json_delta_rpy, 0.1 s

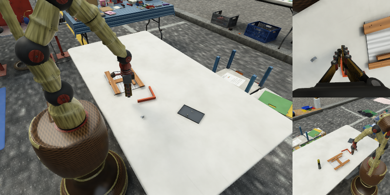R 407 45 76, 0 -1 -100, 34 94 -1, 1. Base. Camera 79 -734 814, 38 63 -68, 86 -52 -1

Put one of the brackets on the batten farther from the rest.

{"arm": {"position": {"x": -8.1, "y": 21.9, "z": 0.7}, "rotation": {"roll": -0.1, "pitch": 0.0, "yaw": 2.1}, "grip": 0.00}}
